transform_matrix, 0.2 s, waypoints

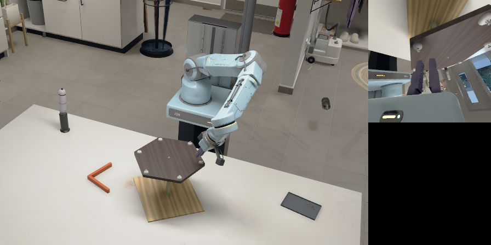R 586 198 246, -5 -45 -89, 90 -40 16, 12. Base. Camera 1850 564 1266, -79 -27 -56, -36 93 6
matrix: 0.428 0.902 -0.049 0.586 0.796 -0.402 -0.453 0.198 -0.428 0.155 -0.890 0.246; gripper: 0.012
base: 0.000 0.000 0.000

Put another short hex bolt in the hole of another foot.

matrix: -0.017 0.999 0.034 0.558 0.845 0.032 -0.534 0.234 -0.535 0.020 -0.845 0.247
